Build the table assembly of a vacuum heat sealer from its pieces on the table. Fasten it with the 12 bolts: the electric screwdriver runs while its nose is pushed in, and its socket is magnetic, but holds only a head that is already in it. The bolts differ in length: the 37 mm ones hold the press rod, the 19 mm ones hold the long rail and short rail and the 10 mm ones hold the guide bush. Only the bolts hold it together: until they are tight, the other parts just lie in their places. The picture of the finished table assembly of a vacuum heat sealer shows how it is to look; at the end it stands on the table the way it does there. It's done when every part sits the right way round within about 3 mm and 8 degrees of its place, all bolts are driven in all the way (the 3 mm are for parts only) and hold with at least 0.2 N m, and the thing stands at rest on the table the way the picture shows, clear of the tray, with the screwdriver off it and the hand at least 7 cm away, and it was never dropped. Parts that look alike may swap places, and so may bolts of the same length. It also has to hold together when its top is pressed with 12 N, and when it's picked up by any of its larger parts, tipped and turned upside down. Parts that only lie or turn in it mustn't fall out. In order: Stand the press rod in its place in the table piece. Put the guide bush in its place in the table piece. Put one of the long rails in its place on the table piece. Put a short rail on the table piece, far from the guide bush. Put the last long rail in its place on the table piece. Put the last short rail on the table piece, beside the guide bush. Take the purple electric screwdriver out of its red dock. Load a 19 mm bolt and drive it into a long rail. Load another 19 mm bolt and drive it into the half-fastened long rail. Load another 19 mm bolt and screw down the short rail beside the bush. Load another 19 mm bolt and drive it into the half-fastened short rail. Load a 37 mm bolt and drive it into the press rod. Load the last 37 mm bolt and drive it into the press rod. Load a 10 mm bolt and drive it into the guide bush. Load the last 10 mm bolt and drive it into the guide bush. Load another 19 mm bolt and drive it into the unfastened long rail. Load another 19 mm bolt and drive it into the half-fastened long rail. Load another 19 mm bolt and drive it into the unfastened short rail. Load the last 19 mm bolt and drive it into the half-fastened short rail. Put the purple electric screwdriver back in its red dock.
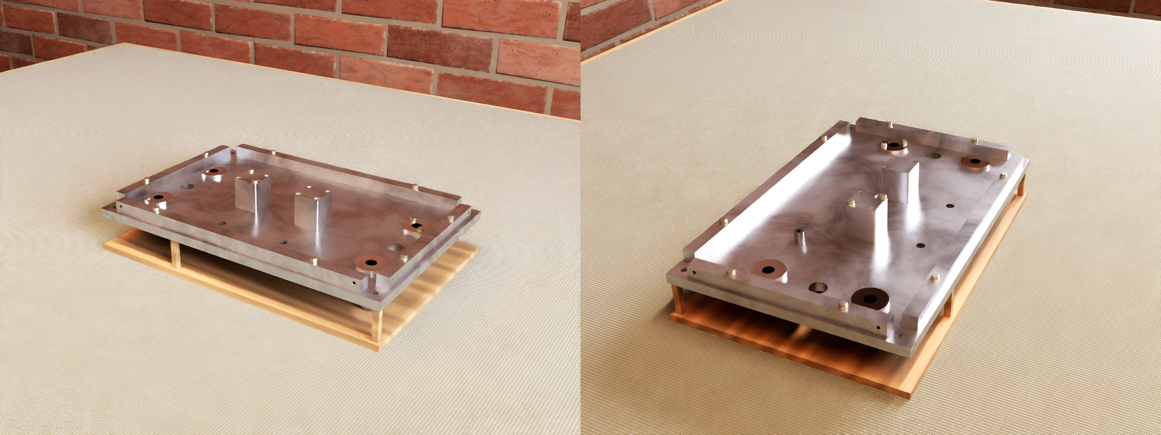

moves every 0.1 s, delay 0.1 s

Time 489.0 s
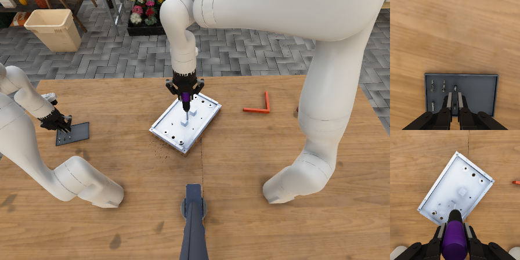C560 R490644367499600501600501503031e550535324 L350694359500600500596500529008e371545329

hold
hold
R501506499
hold
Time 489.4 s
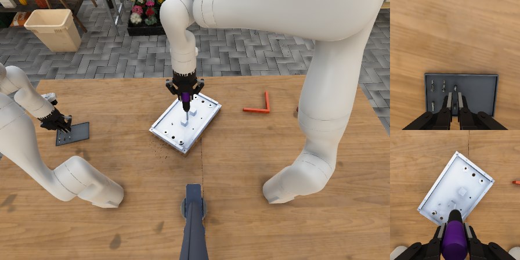C560 R490644367499600501600501503031e550535324 L350694359500600500596500529008e372545329

hold
R501507499
hold
hold
